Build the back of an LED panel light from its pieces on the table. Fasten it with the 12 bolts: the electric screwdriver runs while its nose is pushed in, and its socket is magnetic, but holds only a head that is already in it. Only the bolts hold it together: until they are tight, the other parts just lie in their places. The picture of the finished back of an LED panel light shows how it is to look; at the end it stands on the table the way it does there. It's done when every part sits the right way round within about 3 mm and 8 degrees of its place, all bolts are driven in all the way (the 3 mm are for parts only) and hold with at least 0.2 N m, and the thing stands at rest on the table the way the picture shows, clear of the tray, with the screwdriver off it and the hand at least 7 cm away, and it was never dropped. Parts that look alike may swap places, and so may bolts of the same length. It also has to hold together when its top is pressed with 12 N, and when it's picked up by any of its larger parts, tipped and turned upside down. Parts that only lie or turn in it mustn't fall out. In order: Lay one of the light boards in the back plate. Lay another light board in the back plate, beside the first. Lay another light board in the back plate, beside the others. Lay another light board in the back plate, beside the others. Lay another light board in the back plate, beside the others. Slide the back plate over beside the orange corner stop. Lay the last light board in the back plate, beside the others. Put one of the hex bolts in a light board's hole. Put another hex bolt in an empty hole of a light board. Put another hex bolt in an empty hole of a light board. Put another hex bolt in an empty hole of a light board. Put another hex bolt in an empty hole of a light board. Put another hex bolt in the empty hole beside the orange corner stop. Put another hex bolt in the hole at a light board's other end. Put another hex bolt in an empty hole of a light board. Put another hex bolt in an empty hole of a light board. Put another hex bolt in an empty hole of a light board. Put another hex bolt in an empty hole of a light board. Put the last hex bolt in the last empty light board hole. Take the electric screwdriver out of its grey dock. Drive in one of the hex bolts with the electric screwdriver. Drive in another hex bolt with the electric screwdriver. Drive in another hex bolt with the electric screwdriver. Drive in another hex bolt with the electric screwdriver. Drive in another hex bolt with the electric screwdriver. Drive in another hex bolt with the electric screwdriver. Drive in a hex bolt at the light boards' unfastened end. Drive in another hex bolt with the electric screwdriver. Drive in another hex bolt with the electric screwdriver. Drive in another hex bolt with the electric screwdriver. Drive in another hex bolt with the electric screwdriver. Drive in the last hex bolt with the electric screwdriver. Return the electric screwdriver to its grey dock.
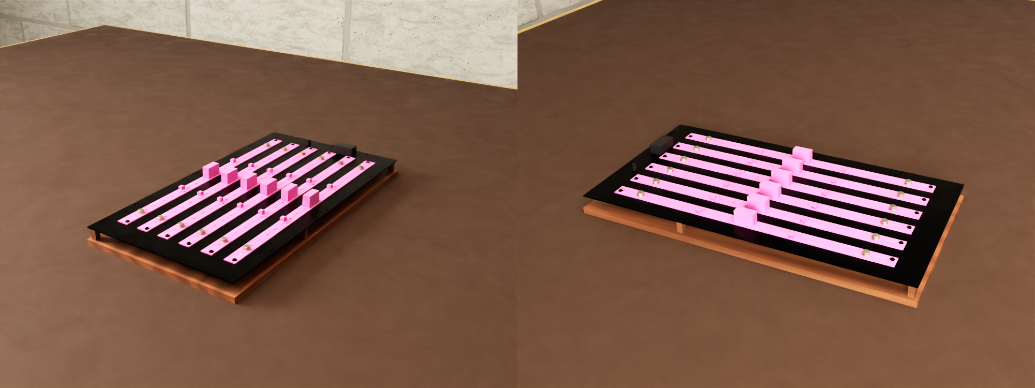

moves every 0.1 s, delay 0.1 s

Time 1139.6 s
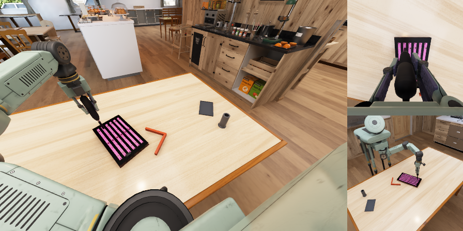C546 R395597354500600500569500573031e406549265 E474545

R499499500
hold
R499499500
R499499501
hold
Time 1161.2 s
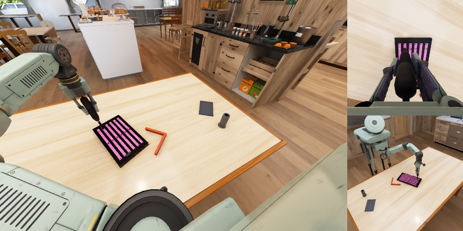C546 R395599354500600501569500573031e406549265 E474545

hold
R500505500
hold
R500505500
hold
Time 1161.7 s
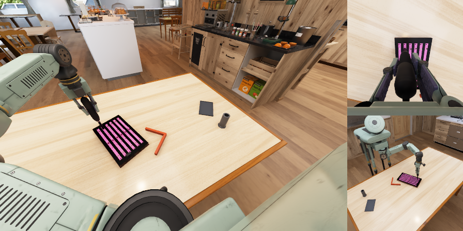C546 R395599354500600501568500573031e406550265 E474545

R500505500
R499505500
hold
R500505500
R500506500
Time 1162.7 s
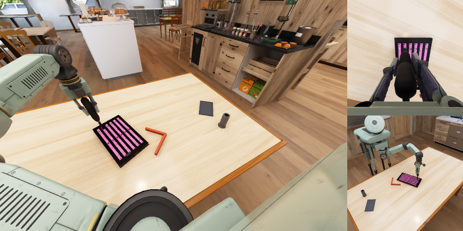C546 R394599354500600501569500573031e406550265 E474545

hold
R500505500
hold
hold
hold
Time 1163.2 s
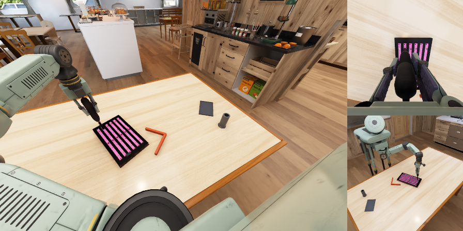C546 R394600354500600501568500573031e406550265 E474545

hold
hold
hold
hold
hold
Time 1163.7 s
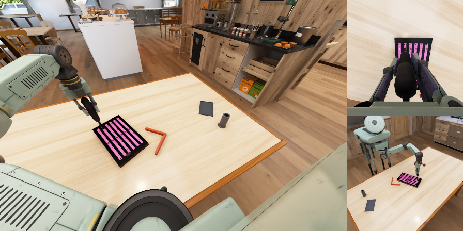C546 R394600354500600501568500573031e406550265 E474545

hold
R500504500
R501503500
R502501501499500500500
R503499503498500501500
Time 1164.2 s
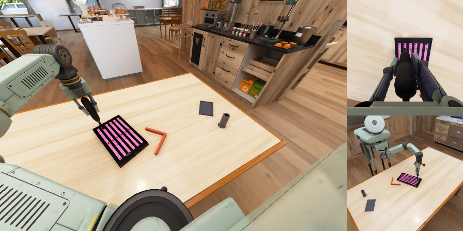C546 R395599354499600500568500573031e406549265 E474545

R507500508494500504500
R512502514490500508500
R516503517487500511500
R517505518486500512500
R515507517487500512500
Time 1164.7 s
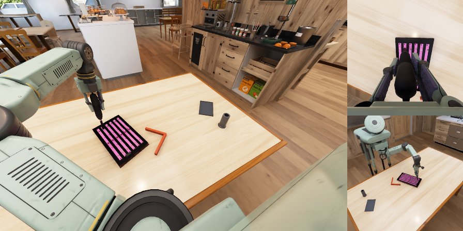C546 R401600361483597481566525571031e414546283 E474545

R514507515488500511500
R510503510492500508500
R507497505
R502490498505500496500
R497487491511500490500
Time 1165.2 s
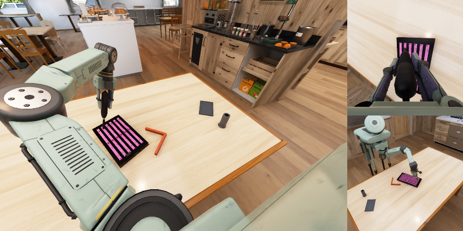C546 R406601365472591470562541567031e421547294 E474545

R491488483515500485500
R489491480517500483500
R490493482516500485500
R493494486512500489500
R497496492507500494500
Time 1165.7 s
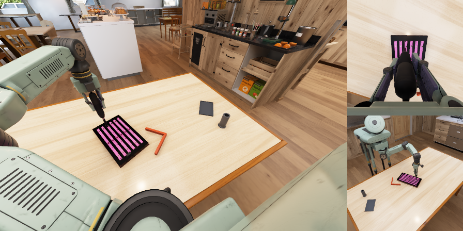C546 R402596357497600497568504573031e410546272 E474545

hold
hold
R500499500
hold
hold
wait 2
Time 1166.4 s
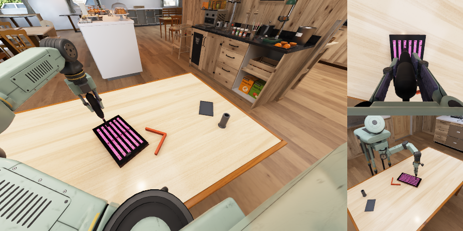C546 R401596356500600501568499573031e407547267 E474545

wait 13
R500499501
R499500502
R498500504
R497500504
R496500504
R497501504
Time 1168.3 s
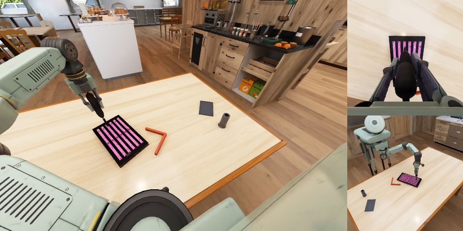C546 R400596358500600501568499573031e408548269 E474545

R498501504
hold
hold
hold
hold
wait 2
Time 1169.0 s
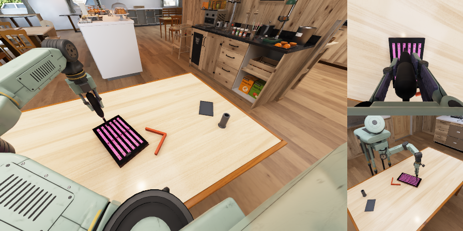C546 R399597359500600501568499573031e408548270 E474545

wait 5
R500499499
hold
hold
R501500500
R501501500
hold
hold
